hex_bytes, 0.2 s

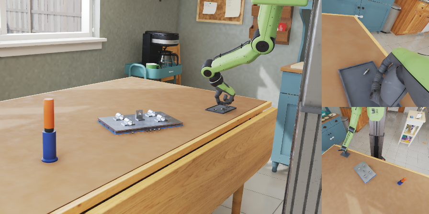R 330 445 1810, -4 97 23, 99 2 11, 0, tips 18 39 106, 19 53 108, 7 45 63, -11 43 56. Base. Camera 466, 1 25 97, 100 -5 0

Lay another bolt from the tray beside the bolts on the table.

79B6D67688908237F0FFF800800800800800800800800800800800800800800800
